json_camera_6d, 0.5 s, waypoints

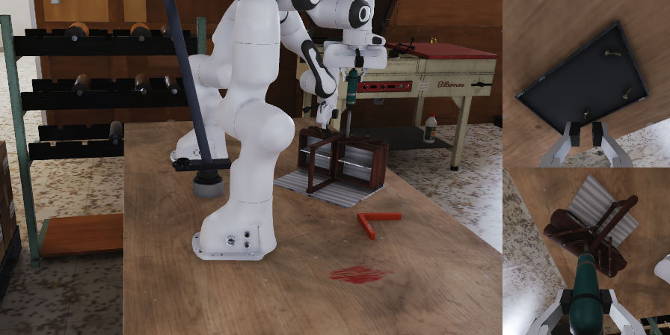R 331 -291 1714, -3 94 34, -100 -4 3, 30. L 332 -185 2373, -3 94 34, 38 -30 88, 14. Camera 674, 3 -94 -34
{"right": {"position": [0.331, -0.291, 1.714], "rotation": [-0.043, 0.341, -0.939, -0.999, -0.041, 0.031], "gripper": 0.030}, "left": {"position": [0.332, -0.185, 2.373], "rotation": [-0.925, -0.158, 0.345, 0.377, -0.301, 0.876], "gripper": 0.014}}

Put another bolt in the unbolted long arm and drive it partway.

{"right": {"position": [0.331, -0.286, 1.715], "rotation": [-0.044, 0.343, -0.938, -0.999, -0.043, 0.031], "gripper": 0.000}, "left": {"position": [0.332, -0.182, 2.374], "rotation": [-0.926, -0.156, 0.343, 0.376, -0.305, 0.875], "gripper": 0.014}}
